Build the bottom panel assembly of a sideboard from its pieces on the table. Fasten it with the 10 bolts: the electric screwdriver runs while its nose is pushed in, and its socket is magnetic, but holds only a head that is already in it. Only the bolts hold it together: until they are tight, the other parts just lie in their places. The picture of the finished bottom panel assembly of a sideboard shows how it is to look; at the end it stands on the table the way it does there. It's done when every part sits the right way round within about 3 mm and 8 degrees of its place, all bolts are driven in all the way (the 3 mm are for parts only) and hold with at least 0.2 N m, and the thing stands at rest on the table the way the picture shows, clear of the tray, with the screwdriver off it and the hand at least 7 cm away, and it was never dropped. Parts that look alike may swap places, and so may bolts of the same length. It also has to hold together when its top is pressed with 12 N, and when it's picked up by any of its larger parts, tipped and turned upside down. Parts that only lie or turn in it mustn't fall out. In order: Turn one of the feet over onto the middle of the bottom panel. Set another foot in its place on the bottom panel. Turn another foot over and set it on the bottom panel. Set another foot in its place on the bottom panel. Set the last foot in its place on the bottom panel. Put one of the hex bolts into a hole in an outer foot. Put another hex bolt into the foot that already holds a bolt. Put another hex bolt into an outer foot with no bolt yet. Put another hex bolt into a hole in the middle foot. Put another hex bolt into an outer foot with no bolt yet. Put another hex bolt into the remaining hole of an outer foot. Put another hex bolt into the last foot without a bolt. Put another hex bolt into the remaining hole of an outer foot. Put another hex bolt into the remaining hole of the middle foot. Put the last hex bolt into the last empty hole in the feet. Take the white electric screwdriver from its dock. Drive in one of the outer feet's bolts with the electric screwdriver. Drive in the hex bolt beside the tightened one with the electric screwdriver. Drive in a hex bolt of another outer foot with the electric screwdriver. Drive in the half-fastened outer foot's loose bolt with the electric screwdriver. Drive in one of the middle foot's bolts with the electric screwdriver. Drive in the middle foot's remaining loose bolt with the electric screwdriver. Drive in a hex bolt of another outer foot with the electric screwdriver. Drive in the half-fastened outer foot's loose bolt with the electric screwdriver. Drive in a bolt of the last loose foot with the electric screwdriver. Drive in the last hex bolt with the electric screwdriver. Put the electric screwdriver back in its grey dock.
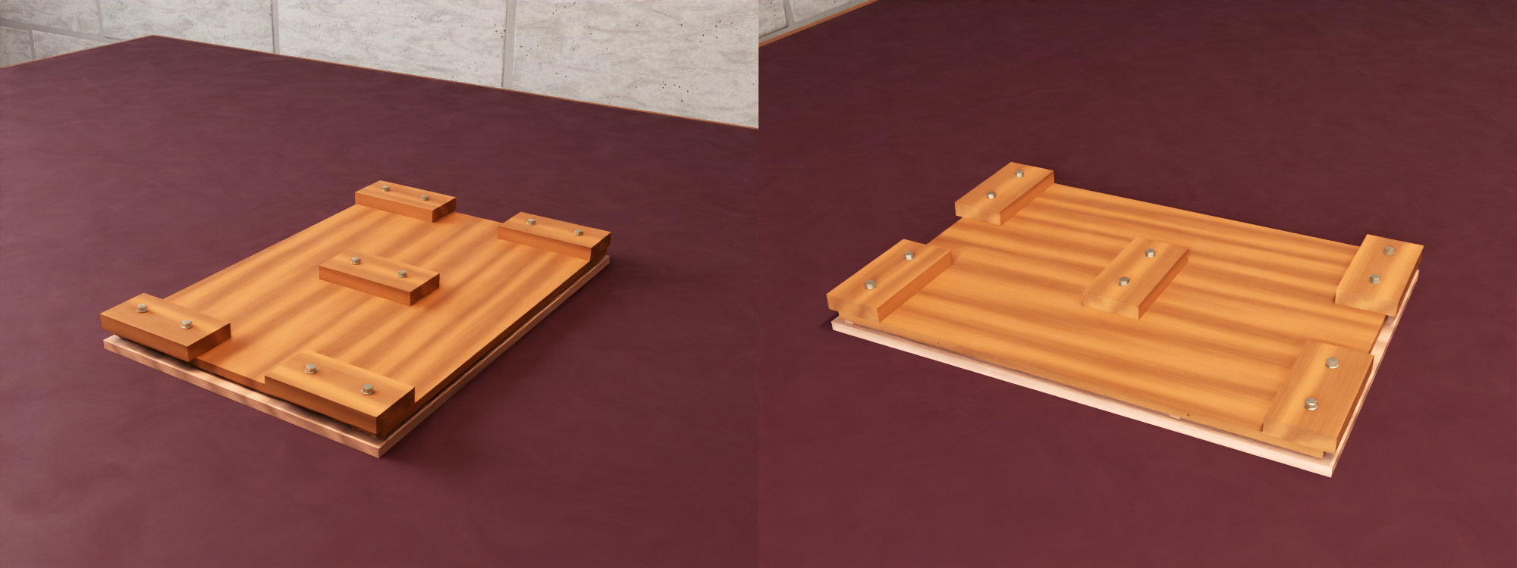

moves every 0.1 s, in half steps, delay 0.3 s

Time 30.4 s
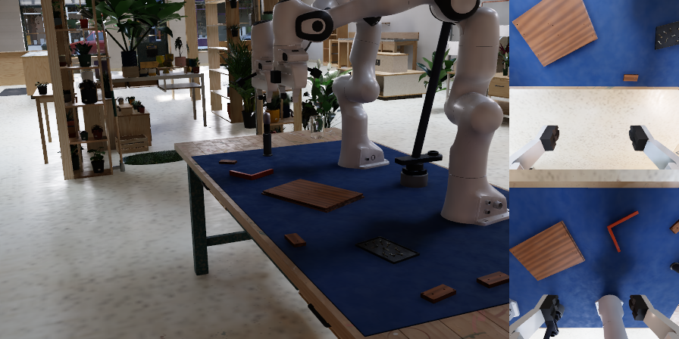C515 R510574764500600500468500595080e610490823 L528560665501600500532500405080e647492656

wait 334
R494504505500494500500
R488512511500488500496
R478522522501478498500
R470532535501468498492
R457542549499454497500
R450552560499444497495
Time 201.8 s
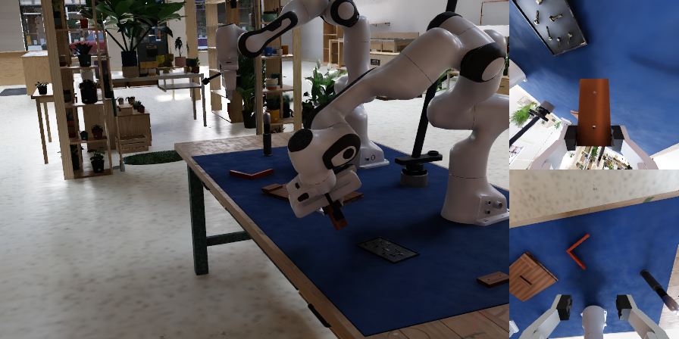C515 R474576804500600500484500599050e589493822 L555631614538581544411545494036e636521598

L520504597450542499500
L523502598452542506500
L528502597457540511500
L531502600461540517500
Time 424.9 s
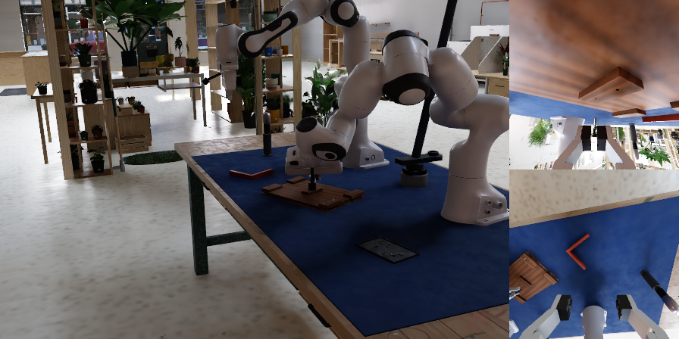C515 R474576804500600500484500599050e589493822 L554641720515580558402505519006e604534616

L500512500
L500506500
hold
L500502500
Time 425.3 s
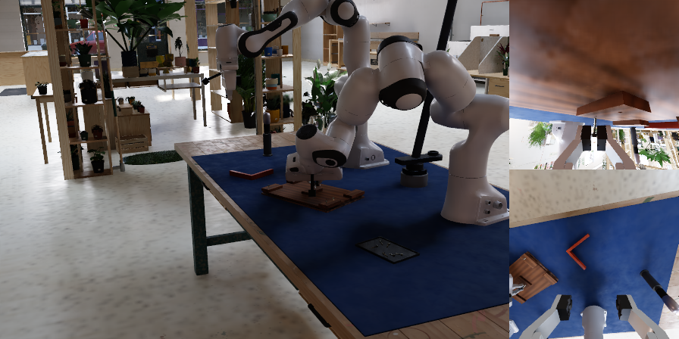C515 R474576804500600500484500599050e589493822 L554646720515580558402505519006e601538617

hold
hold
hold
hold
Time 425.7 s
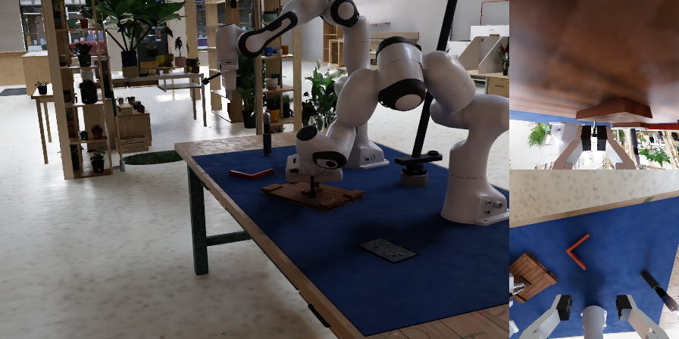C515 R474576804500600500484500599050e589493822 L554647720515580558402505519006e601538617

hold
hold
hold
hold
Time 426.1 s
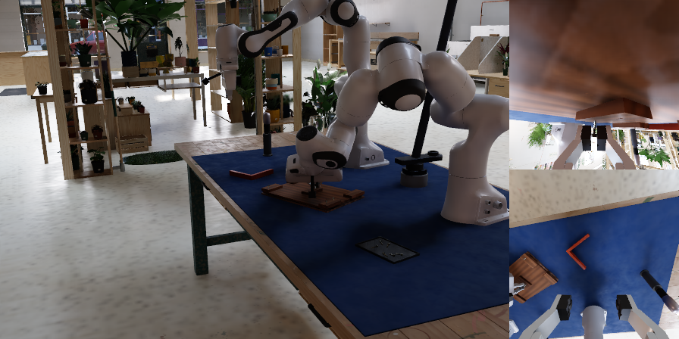C515 R474576804500600500484500599050e589493822 L554647720515580558402505519006e601538617

hold
hold
hold
hold
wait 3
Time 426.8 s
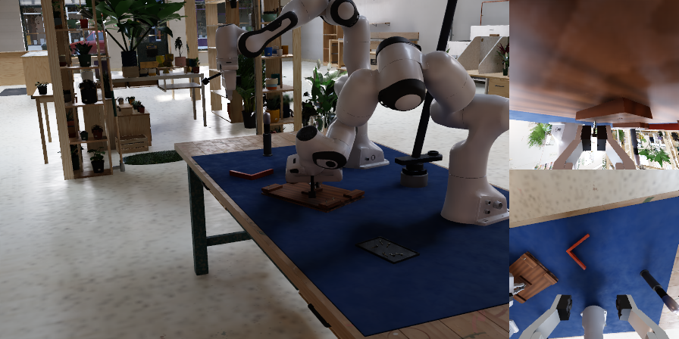C515 R474576804500600500484500599050e589493822 L554647720515580558402505519006e601538617

hold
hold
hold
L500500500500500500514
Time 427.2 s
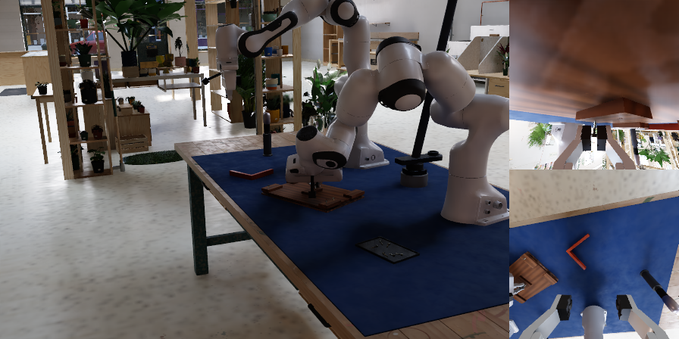C515 R474576804500600500484500599050e589493822 L554647720515580558402505519006e601538617

L500500500500500500506
hold
hold
hold
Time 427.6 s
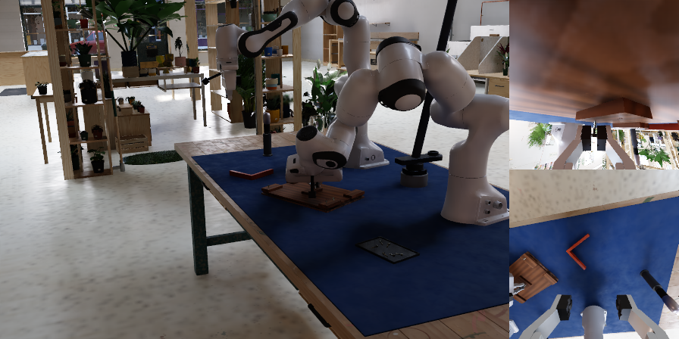C515 R474576804500600500484500599050e589493822 L554647720515580558402505519008e601538617

hold
hold
hold
L501496498
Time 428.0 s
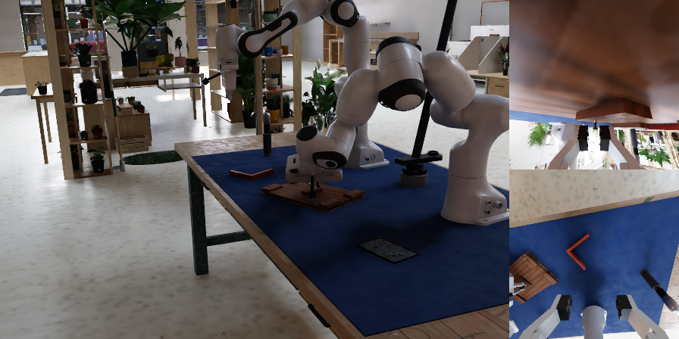C515 R474576804500600500484500599050e589493822 L554647720515580558402505519012e601538617

L501488492497500497503
L500482481490500493496
L499476464481502488500
L499474445473502481500
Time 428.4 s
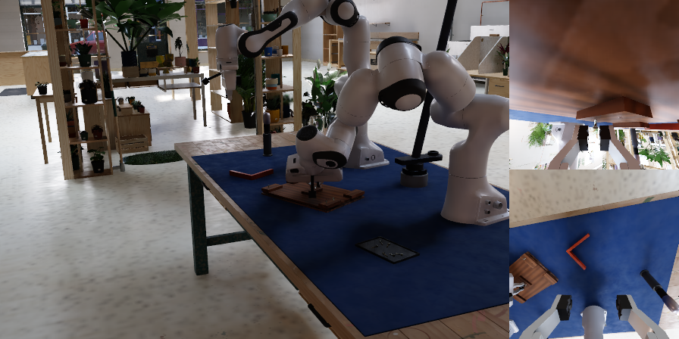C515 R474576804500600500484500599050e589493822 L554647719515580558402505519012e601538617

L498478422462500475500
L499482405454500473500
L500486393447500475500
L503490385445500476504
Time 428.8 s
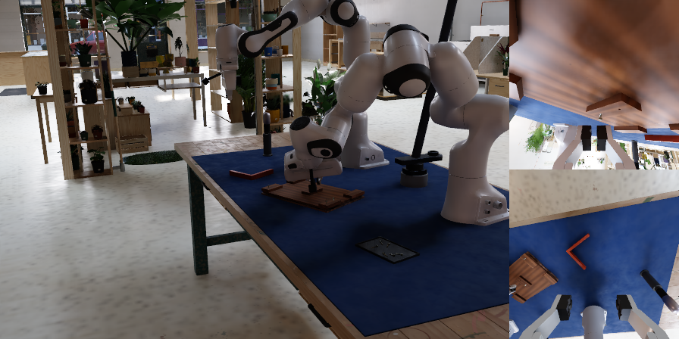C515 R474576804500600500484500599050e589493822 L554642710525586545403519518006e605530619

L507496385445502482500
L510500383447502487505
L514500385448502492500
L516500383451502497500
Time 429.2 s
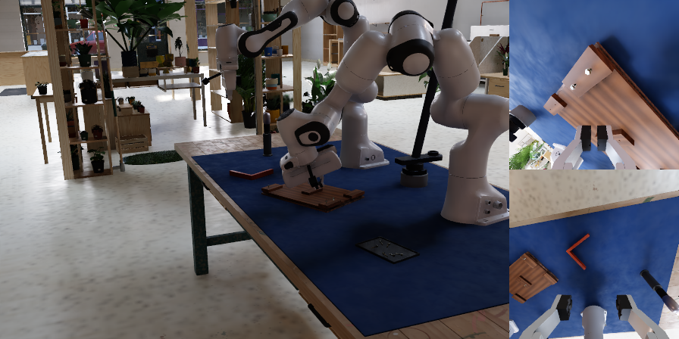C515 R474576804500600500484500599050e589493822 L555639688541590513409540506010e610519627

L520502385453504502500e518480516
L524504384456506507500
L529504388459508510500
L534502393461508511500
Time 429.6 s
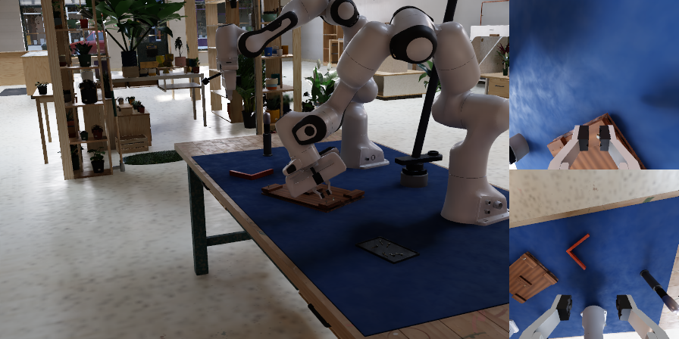C515 R474576804500600500484500599050e589493822 L558640664545587481411544492011e613513634

L542504396466508514500
L547506399469510517500
L552508401472510521500
L555512406476512522500
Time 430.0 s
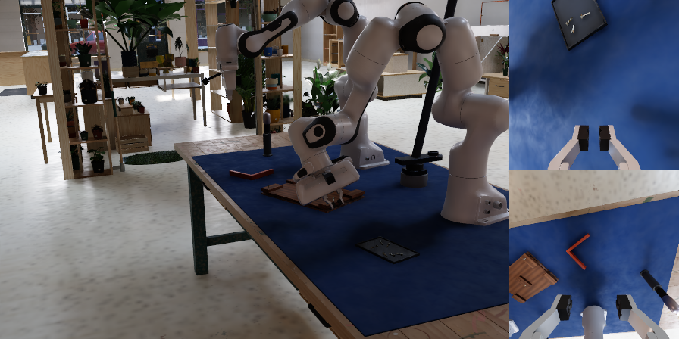C515 R474576804500600500484500599050e589493822 L564640641538581455407534484011e618508636

L558516411480512523500
L559518420484512522500
L554518435487510521500
L545516449493508517500
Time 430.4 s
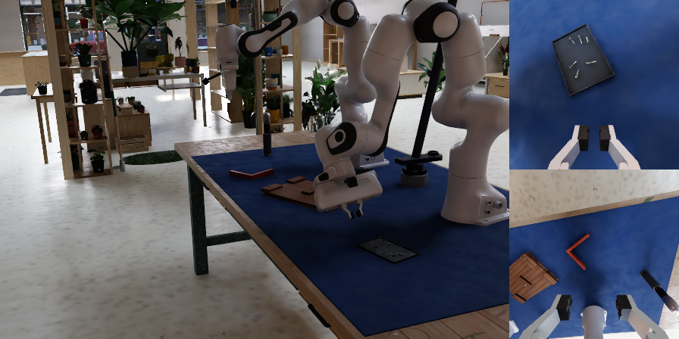C515 R474576804500600500484500599050e589493822 L575642621522576438402517486011e625503637

L532512466496506511500
L522506478498504508500
hold
L503500497
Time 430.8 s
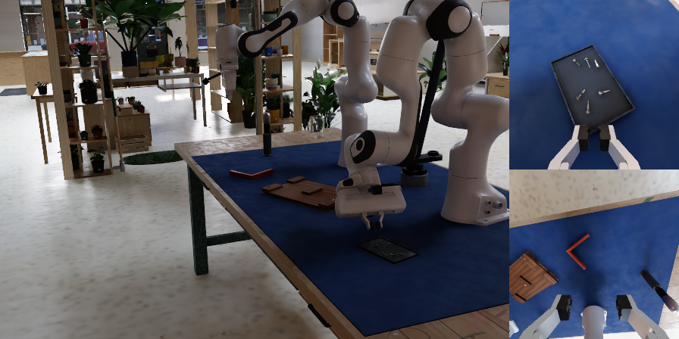C515 R474576804500600500484500599050e589493822 L586646608507572431400502492011e629502635

hold
hold
hold
hold
hold
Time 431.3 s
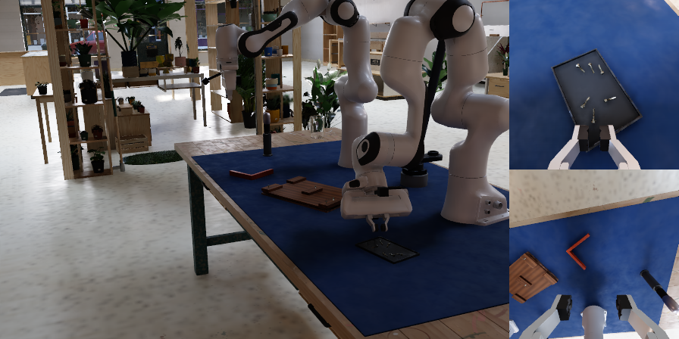C515 R474576804500600500484500599050e589493822 L588646606504572431400499494011e630502634

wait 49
L501502498
L500508494
L501516490498502499500
L502522486e486516472
L502524488500502500500
L501518490
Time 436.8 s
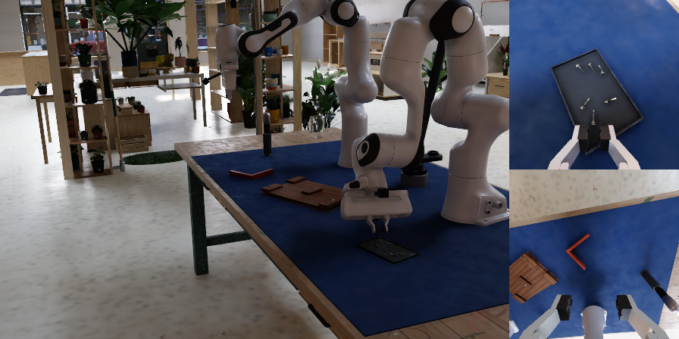C515 R474576804500600500484500599050e589493822 L588647605504572431400499493011e629502633

L499512496500502500500
L501506498
L500504500
L500502500
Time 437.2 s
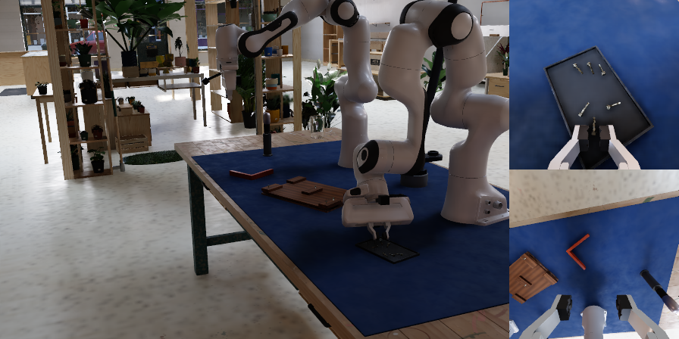C515 R474576804500600500484500599050e589493822 L588652603503572430400500495011e626505628

L500504500
hold
L500502500
L500502500
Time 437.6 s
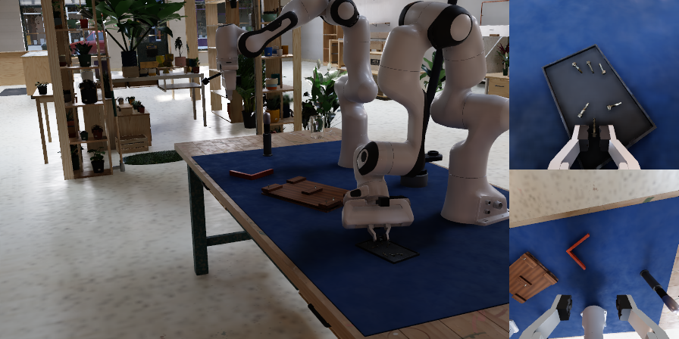C515 R474576804500600500484500599050e589493822 L588653603503572430400500495011e625506627

L500502500500500500488
hold
hold
hold
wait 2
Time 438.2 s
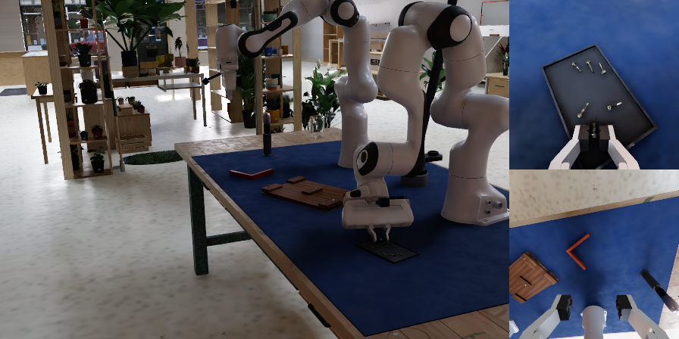C515 R474576804500600500484500599050e589493822 L588653603503572430400500495006e625506627

L500500500
L500498500
L500490500
L500480500
L500474500
L500478500
L500484500
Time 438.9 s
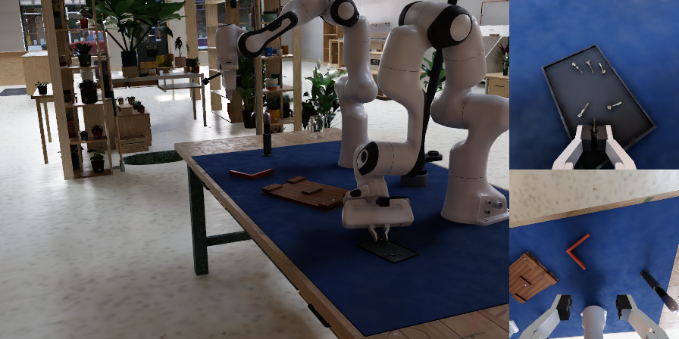C515 R474576804500600500484500599050e589493822 L588652603503572430400500495006e625506628

hold
hold
hold
hold
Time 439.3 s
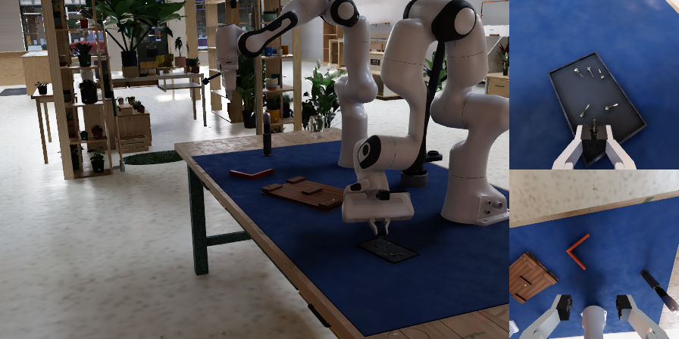C515 R474576804500600500484500599050e589493822 L588648603503572430400500495006e629503631

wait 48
L496494505501500496500
L492488512501502492500
L484478524500504485500
L480470536500504479500
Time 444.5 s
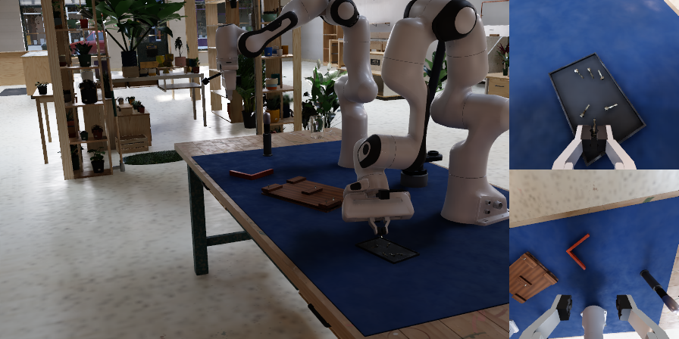C515 R474576804500600500484500599050e589493822 L588647603503572430400500495006e629503631

L470460554503506471500
L466456567505508466500
L464458579510510461500
L466466586515510461500
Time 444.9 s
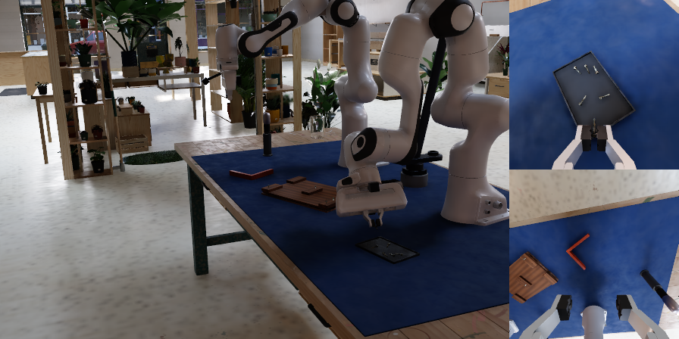C515 R474576804500600500484500599050e589493822 L585642609511571431401513498006e630501635

L468476593519510460500
L471486598523510459500
L478490602529512461500
L484492604534512465500
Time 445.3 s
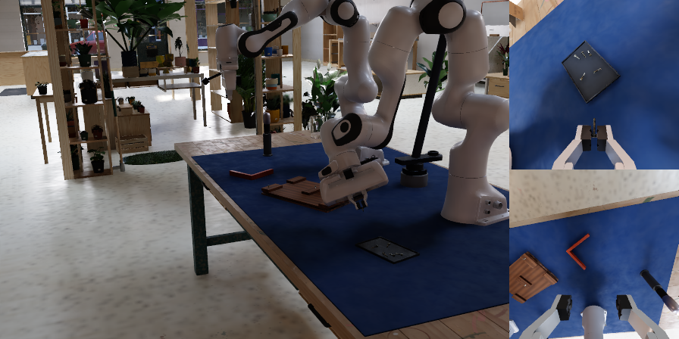C515 R474576804500600500484500599050e589493822 L577634626525572436408539508006e631499643

L490494604538512468500e477514493
L496494604541514469500
L503494604545516470500
L505492602550516474500
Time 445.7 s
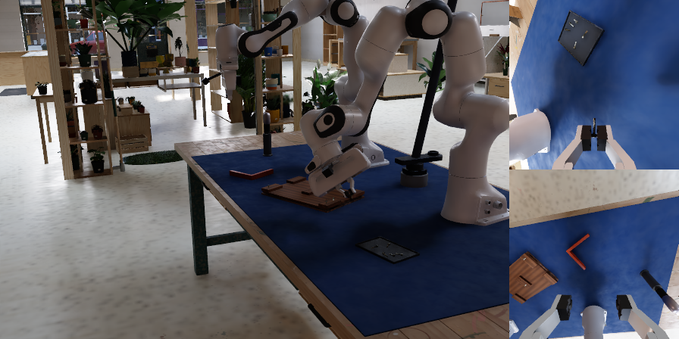C515 R474576804500600500484500599050e589493822 L573632647540576449424559528006e626501645

L511496598553516477500
L513500592554516482500
L516506587555518486500
L520512582558518489500e485520462
